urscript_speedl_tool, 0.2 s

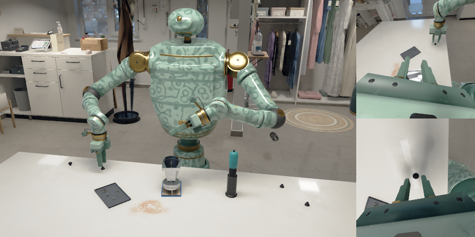R -360 697 1286, 0 100 0, 19 0 98, 30. L -22 488 1152, -88 46 -8, 9 33 94, 30. Base. Camera 735, 0 35 94, 100 0 0

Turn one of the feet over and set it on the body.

speedl(in_tool([0.000, 0.000, 0.000, 0.00, 0.00, 0.00]), a=5) # right
rq_move(186) # right
speedl(in_tool([0.000, 0.000, 0.018, 0.00, 0.00, 0.00]), a=5) # left
rq_move(185) # left
set_base([0.000, 0.000, 0.00])
